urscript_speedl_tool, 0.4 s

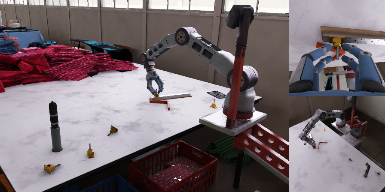R 98 571 1746, 30 84 -45, 86 -4 50, 26, tips 18 -21 146, 18 21 147, -18 20 146, -18 -21 146. Base. Camera 635, 1 33 94, 100 -2 0

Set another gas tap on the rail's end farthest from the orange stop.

speedl(in_tool([-0.052, 0.003, -0.083, 0.00, 0.00, 0.00]), a=5)
rq_move(202)
set_thumb([0.000, 0.000, 0.000])
set_index([0.000, 0.000, 0.000])
set_middle([0.000, 0.000, 0.000])
set_ring([0.000, 0.000, 0.000])
set_base([0.000, 0.000, 0.000])
